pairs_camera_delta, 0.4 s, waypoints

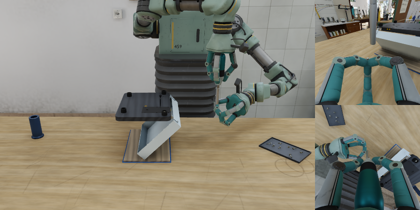R 207 -92 902, 1 92 38, -100 5 -9, 23, tips 0 -19 146, 20 9 146, -13 11 146. L 221 40 945, -74 38 -55, -64 -65 42, 0, tips 0 9 131, 7 -4 131, -6 -3 131. Base. Camera 515, -1 -93 -37

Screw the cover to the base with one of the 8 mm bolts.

R: position x=+3 y=+15 z=+8 rotation rx=+0.1 ry=-0.5 rz=-0.1 grip=-15 thumb thumb_x=+2 thumb_y=+25 thumb_z=-15 index index_x=-32 index_y=-18 index_z=-23 middle middle_x=+30 middle_y=-18 middle_z=-24 | L: position x=-14 y=-5 z=+1 rotation rx=-2.5 ry=-3.5 rz=+3.5 thumb thumb_x=+0 thumb_y=-3 thumb_z=-1 index index_x=-4 index_y=+2 index_z=-2 middle middle_x=+4 middle_y=+2 middle_z=-2 | base forward=+0 left=+0 turn_left=+0.0
